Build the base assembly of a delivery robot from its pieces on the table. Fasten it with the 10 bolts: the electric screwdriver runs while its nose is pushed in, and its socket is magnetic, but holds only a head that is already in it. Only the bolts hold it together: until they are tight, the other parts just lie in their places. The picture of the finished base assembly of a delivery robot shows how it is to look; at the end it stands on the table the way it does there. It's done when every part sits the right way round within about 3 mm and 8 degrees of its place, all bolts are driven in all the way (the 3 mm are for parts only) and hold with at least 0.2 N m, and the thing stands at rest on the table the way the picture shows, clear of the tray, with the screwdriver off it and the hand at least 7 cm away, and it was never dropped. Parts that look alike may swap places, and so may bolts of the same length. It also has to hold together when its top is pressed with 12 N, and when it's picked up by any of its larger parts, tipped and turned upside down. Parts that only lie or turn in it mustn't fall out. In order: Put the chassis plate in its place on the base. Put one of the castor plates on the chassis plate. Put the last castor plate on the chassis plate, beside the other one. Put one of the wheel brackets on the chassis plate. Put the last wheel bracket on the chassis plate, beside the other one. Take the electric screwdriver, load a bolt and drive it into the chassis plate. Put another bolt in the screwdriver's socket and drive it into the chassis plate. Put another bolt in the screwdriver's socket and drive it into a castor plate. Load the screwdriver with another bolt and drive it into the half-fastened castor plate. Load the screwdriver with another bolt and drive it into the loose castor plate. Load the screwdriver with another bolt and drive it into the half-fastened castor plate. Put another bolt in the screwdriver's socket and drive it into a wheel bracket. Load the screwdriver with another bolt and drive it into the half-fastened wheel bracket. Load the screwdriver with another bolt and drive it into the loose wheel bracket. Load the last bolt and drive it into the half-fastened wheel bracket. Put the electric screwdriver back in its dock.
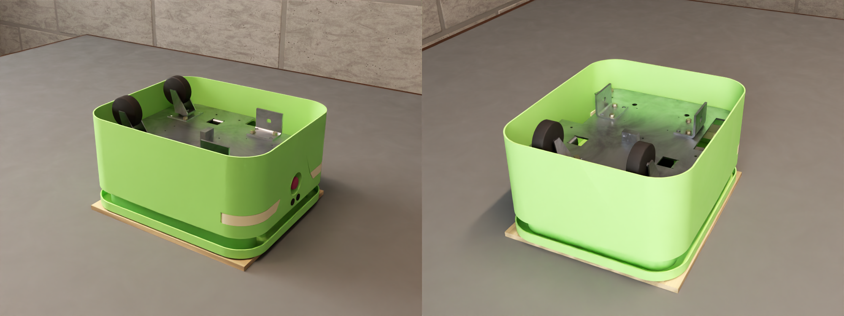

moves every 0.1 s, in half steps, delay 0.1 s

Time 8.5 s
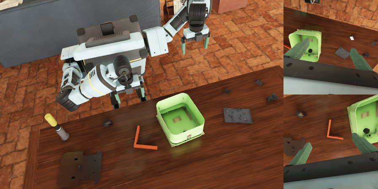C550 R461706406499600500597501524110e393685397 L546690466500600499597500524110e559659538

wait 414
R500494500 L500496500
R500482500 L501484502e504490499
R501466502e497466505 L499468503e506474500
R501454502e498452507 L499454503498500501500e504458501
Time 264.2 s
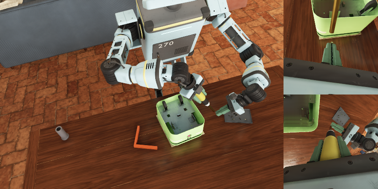C550 R547711403549587503563463569036e445670421 L569751405426567496497503600002e629720482

R503502501
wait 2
R500498500
hold
L500500500502500499500
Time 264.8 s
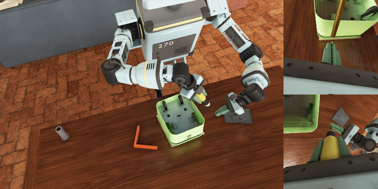C550 R547711403549587503563463569036e446671421 L568750405426567495494501600002e629720482

hold
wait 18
L499498498
L497492497
L495486497
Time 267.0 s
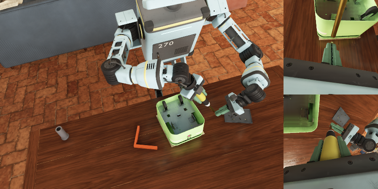C550 R547711403549587503563463569036e446671421 L568750405426567495494500600002e629720481

L493484498
L494486500
L496488499
L497492499
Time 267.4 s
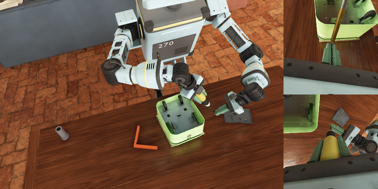C550 R547711403549587503563463569036e446671421 L567747404426567495494500600002e629719480

L496494501
L495494504
R500498500 L495496504
hold
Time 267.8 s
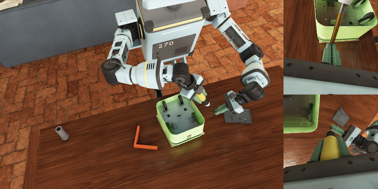C550 R547711403549587503563463569036e446670421 L566746404426567495494500600002e629719480

L499498496
L501496496
L503496501
L500496506
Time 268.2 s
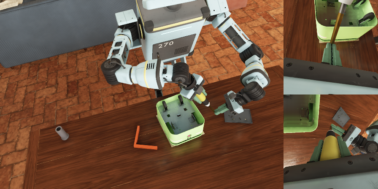C550 R547711402549587503563463569036e446670421 L566746404426568496494500600002e628719480

L495500504
L491500499
L496496499
L498490501
